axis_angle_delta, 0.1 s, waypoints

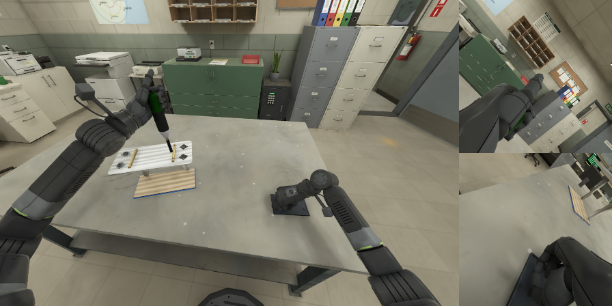R 469 -161 763, 7 1 -100, -10 99 1, 0, tips 18 41 105, 19 55 107, 6 44 68, -10 41 61, -21 40 55. L 549 243 1212, 53 -84 8, -83 -54 -13, 0, tips 65 -95 80, 22 -42 77, 5 -39 77, -11 -36 75, -29 -44 76. Base. Head 7 38. Camera 104 13 1376, 75 10 -65, 13 -99 -1

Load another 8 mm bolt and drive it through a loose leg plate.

right position: 0.0 0.0 3.0; rotation: -0.14 -0.61 -0.78 7.5; thumb: 0.0 0.1 -0.1; index: 0.0 -0.1 -0.1; middle: 0.0 0.0 0.0; ring: 0.0 0.0 0.0; little: 0.0 0.0 0.0
left position: -1.9 -8.3 0.0; rotation: 0.03 0.05 -1.00 10.5; gripper: 0.1; thumb: -0.1 -0.1 0.0; index: 0.0 0.0 -0.5; middle: 0.0 -0.1 -0.6; ring: 0.0 -0.1 -0.4; little: 0.0 0.1 -0.2
base: 0.0 0.0 0.0
head: 0.4 0.0
